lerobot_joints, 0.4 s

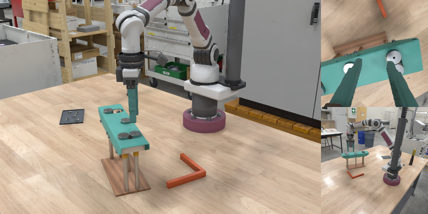R joints -17 36 72 -25 86 36, 458 139 218, 0 0 -100, 70 71 0, 44. Camera 1021 874 600, -62 -69 -36, -74 67 -2
{"j1.pos": -16.8, "j2.pos": 35.8, "j3.pos": 71.5, "j4.pos": -24.7, "j5.pos": 85.7, "j6.pos": 36.4, "grip.pos": 55}

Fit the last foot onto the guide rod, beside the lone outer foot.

{"j1.pos": -9.3, "j2.pos": 21.3, "j3.pos": 90.9, "j4.pos": -23.3, "j5.pos": 80.7, "j6.pos": 30.1, "grip.pos": 55}
